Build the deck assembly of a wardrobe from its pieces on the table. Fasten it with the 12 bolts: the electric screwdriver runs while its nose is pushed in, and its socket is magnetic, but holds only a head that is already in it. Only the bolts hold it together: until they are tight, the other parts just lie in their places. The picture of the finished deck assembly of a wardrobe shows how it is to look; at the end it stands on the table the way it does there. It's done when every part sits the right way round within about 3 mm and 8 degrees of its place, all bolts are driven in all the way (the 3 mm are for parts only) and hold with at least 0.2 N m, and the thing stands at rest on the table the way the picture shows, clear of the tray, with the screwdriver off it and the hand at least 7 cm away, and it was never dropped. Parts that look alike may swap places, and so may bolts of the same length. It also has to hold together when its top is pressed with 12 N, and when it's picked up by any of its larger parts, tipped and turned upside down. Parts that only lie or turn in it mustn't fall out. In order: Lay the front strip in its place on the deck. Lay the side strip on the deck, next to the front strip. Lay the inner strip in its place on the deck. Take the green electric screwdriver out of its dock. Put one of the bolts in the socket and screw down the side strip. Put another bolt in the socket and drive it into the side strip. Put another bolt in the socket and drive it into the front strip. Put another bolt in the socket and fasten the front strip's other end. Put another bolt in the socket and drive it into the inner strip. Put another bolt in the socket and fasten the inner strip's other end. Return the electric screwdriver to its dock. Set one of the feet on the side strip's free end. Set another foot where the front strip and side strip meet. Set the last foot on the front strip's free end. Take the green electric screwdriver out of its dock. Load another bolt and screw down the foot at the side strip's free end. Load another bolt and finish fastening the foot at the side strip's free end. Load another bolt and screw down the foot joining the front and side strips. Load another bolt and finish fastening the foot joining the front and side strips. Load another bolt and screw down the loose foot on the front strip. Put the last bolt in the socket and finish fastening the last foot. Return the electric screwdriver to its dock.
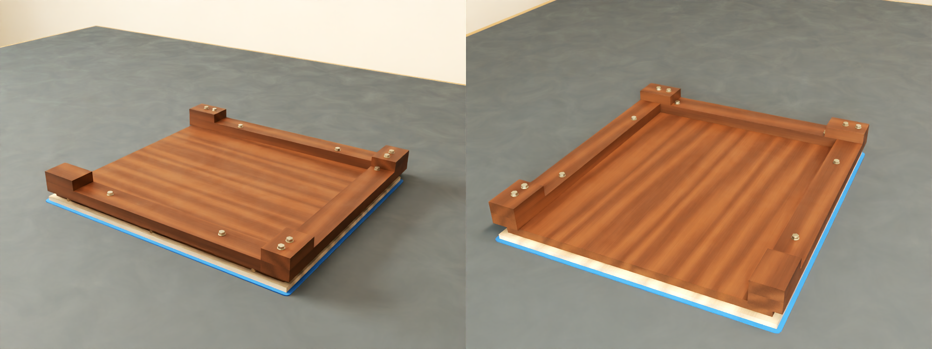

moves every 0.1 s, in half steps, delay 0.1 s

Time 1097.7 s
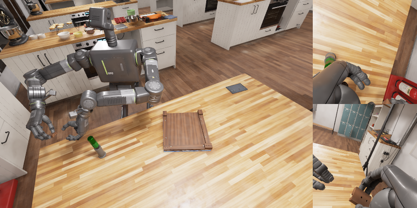C543 R361650360531590471499470405024t515526624i524565625m506566625r490543556l478541551e292628458 L384648361406535494466414538032t515477624i524429625m506430625r490460566l478460560e486624400

B478530531
R494500499 L494500499 B485521521
B492511512
B497507507
Ri498491497 B498513511
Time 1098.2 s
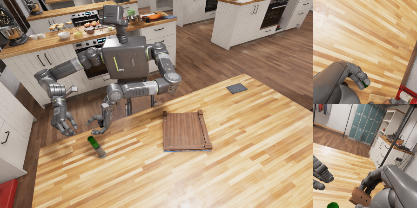C543 R385650363534590474507470405024t515526624i524565625m506566625r490543556l478541551e311628455 L408648366407534486463414535032t515477624i524429625m506430625r490460566l478460560e510624417

B495525520
B491537531
Rt502515497i499492498 B489548540
B486557547
B485562550
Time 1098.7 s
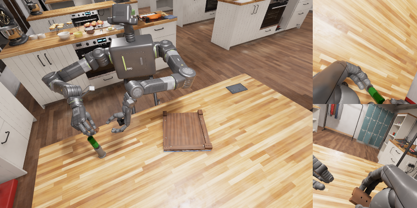C543 R416650363536590477516470406024t515526624i523565625m506565625r490543556l478541551e330628447 L438648368409535476459414531032t515477624i524429625m506430625r490460566l478460560e532624428

B483566554
B483565555
Rt501515496 B484563554
B486558549
B487552543
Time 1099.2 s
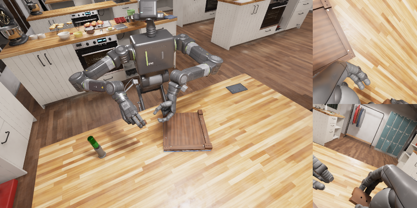C543 R475650373540590484534470411024t515526624i524565625m506565625r490543556l478541551e374628439 L496648382415535460454414523032t515477624i524429625m506430625r490460566l478460560e576624457

B489544536
B492533527
B496520517
hold
hold
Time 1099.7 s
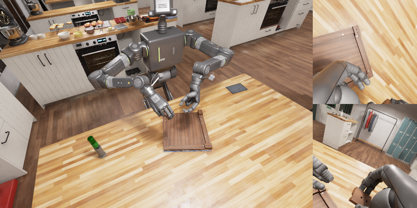C543 R506649383541590488543470415024t515526624i524565625m506565625r490543556l478541551e402628438 L526648394420534451452414518032t515477624i524429625m506430625r490460566l478460560e600624480

L493500497500500500500
hold
hold
hold
hold
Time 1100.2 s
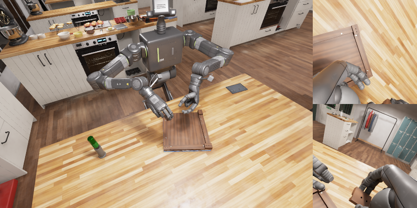C543 R505650382541590489543470415024t515526624i524565625m506565625r490543556l478541551e402628438 L524648393420534451452414518032t515477624i524429625m506430625r490460566l478460560e600624480

hold
hold
hold
hold
hold
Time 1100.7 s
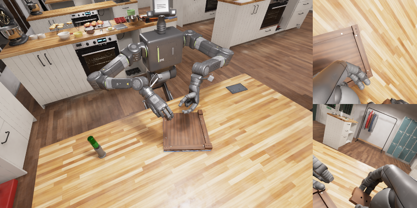C543 R505650382541590489543470415024t515526624i524565625m506565625r490543556l478541551e402628438 L524648393420534451452414518032t515477624i524429625m506430625r490460566l478460560e600624480

hold
Rt500515496
hold
hold
Rt501515496
hold
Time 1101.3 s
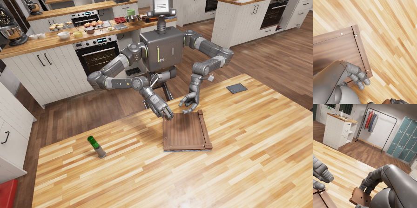C543 R505650382541590489543470415024t515526624i523565625m506565625r490543556l478541551e402628438 L524648393420534451452414518032t515477624i524429625m506430625r490460566l478460560e600624480

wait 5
Rt502515496
hold
hold
hold
hold
R501500503 L505498504
R500506500501504503500 L517496512
R500518496504510506500 L534496522
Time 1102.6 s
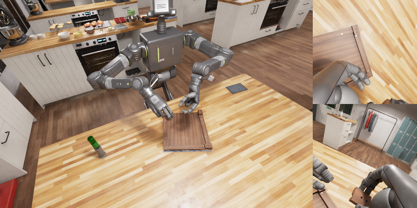C543 R505650382541590489543470415024t515526624i524565625m506565625r490543556l478541551e402628438 L525648393420534451452414518032t515477624i524429625m506430625r490460566l478460560e600624480

R500534491508516512500 L558496536
R500548487510522518500 L578496547
R496558485511526520500 L592496553
R492562483510528522500t501515496 L597494558
R492566483511530523500 L599494558
